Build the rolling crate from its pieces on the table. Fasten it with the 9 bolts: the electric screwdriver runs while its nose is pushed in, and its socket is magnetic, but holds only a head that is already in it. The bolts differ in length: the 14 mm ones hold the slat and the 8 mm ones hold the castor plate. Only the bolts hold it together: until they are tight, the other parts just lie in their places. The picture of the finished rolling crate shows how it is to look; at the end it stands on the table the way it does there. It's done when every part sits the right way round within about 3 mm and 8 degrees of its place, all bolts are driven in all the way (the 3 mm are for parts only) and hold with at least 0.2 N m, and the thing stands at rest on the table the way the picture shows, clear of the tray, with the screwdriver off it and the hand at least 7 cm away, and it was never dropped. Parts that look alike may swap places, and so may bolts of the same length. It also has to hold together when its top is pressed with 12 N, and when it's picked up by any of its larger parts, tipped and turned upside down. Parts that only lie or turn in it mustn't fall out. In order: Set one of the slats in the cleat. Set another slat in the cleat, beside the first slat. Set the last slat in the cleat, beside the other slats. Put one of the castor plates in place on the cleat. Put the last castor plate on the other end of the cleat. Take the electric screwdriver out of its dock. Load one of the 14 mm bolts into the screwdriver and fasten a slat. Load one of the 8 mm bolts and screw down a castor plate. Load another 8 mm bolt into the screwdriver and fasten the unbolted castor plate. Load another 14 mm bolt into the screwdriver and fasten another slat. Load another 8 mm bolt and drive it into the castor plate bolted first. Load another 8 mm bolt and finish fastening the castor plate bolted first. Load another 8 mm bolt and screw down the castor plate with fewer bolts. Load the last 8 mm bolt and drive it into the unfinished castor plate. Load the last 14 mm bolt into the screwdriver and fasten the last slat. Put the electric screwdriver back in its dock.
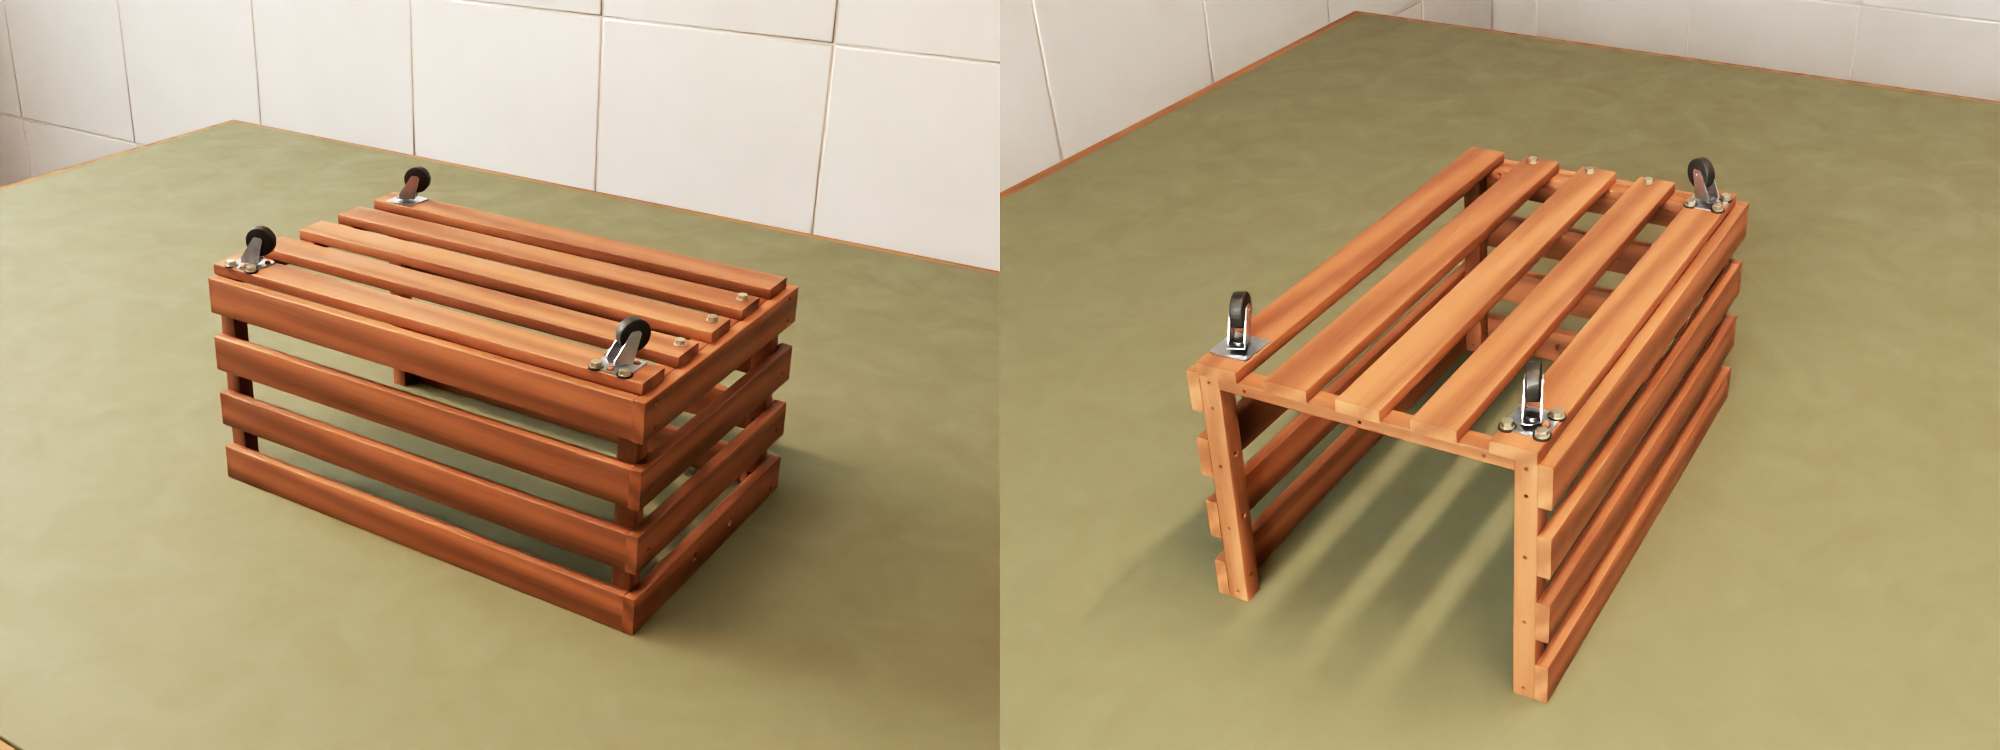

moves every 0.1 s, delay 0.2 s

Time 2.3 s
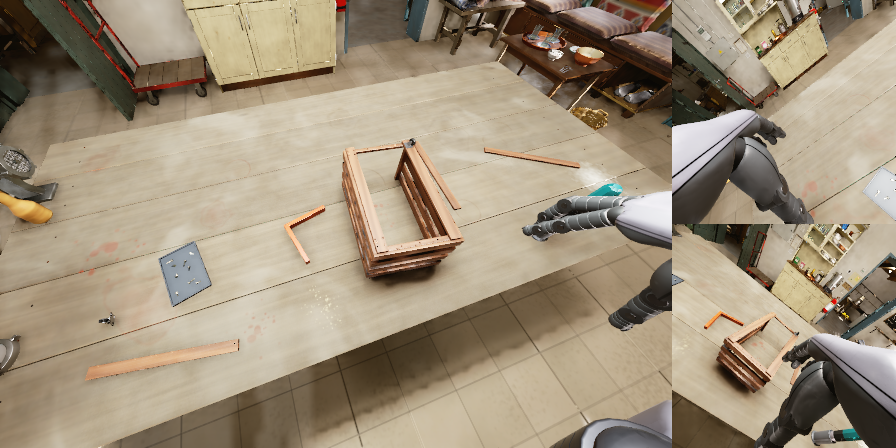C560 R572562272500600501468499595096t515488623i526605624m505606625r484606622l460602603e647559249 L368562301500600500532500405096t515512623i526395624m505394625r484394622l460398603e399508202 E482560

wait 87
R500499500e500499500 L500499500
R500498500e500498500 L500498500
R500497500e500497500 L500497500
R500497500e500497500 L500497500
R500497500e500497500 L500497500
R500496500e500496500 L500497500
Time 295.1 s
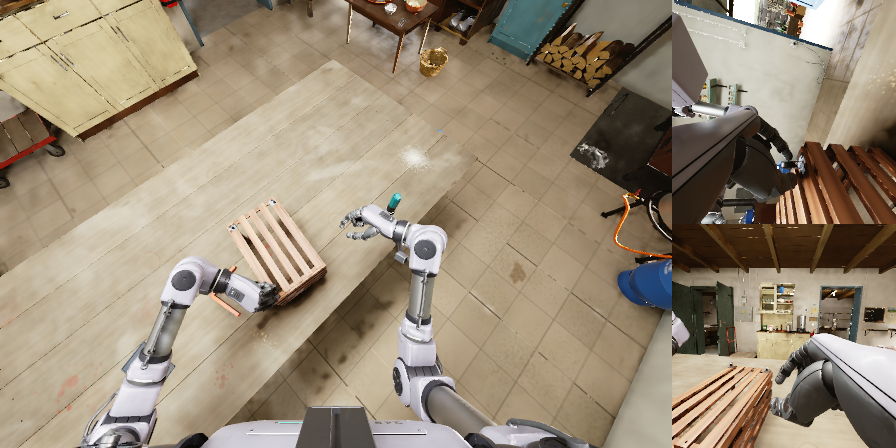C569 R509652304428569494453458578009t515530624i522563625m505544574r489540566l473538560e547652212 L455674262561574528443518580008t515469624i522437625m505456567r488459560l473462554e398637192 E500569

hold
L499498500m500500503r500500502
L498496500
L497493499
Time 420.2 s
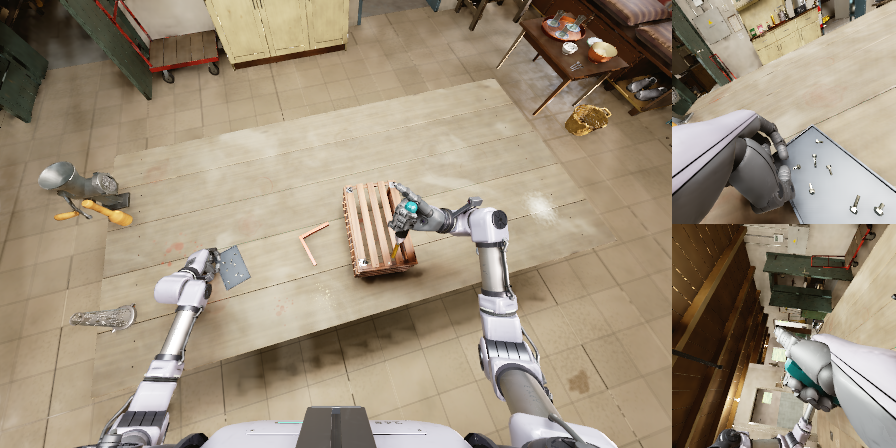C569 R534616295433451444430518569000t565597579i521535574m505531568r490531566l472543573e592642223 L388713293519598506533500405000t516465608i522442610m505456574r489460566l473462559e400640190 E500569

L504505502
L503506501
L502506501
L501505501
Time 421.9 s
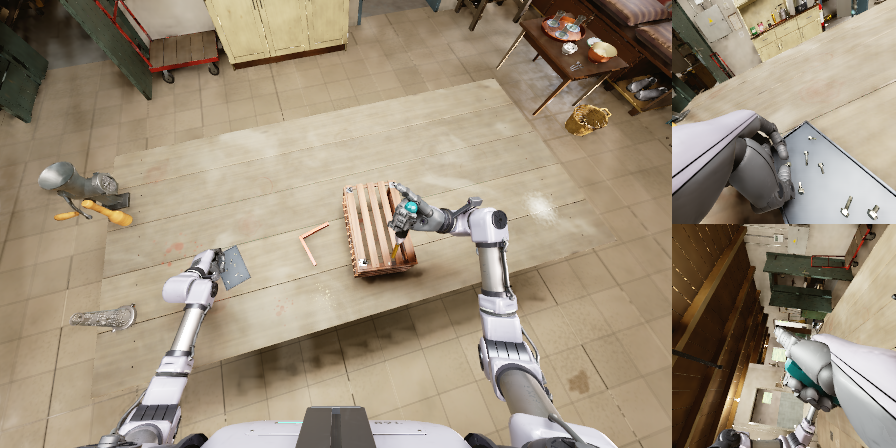C569 R534616295433451444430518569000t565597579i521535574m505531568r490531566l472543573e592642223 L390717294519598506533500406000t516464608i522442610m505456574r489460566l473462559e405642192 E500569

Lt500500501i500501500
L501501500t500496501i500505500
hold
Li500505500
L500498500t500497500i500504500
L500501500t500497500
Lt500501500i500501500
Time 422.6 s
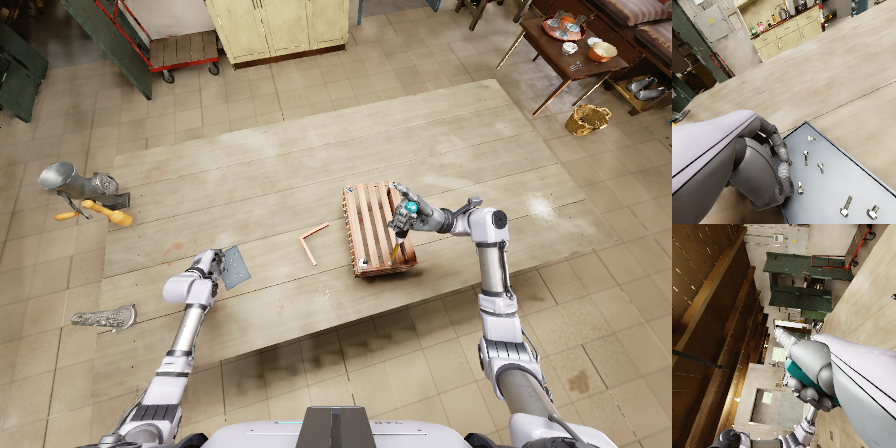C569 R534616295433451444430518569000t565597579i521535574m505531568r490531566l472543573e592642223 L390717294519598506533500406000t516461608i521447610m505456574r489460566l473462559e405643192 E500569

Lt500499499i500502498m500500499r500500498l500500499
Lm500500497r500500497l500500498
Ll500500497
Lm500500497r500500497
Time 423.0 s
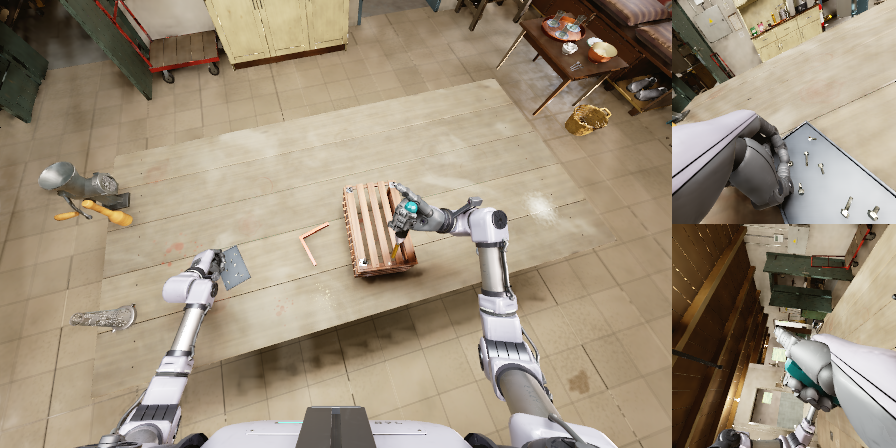C569 R534616295433451444430518569000t565597579i521535574m505531568r490531566l472543573e592642223 L390717294519598507533500406000t516460608i521449610m505456574r489460566l473462559e405643192 E500569

Lm500500498l500499498
Lm500500498r500499498
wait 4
L500500500i500503499
L500499500m500500499
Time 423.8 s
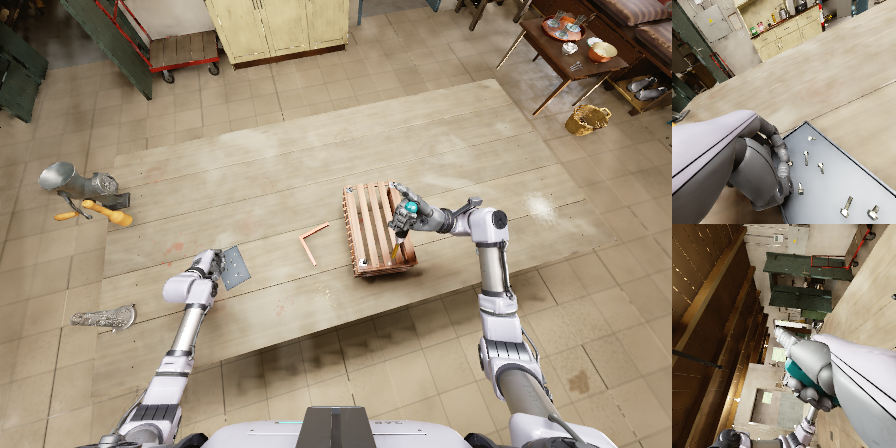C569 R534616295433451444430518569000t565597579i521535574m505531568r490531566l472543573e592642223 L390717294519598506533500406000t516460608i521449609m505456569r488459561l473461555e405643192 E500569

L500497500r500500499l500500499
L500495500t500498499
L500493500
L500491501
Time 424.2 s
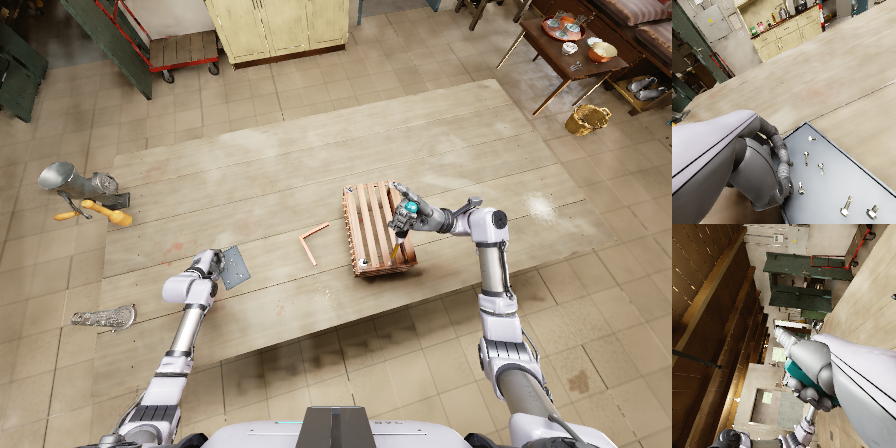C569 R534616295433451444430518569000t565597579i521535574m505531568r490531566l472543573e592642223 L390716293519598506533500406000t516461608i521449610m505456568r488459561l473461555e404642192 E500569

L501489501
L501487501t501498499
L500489500
L500494500
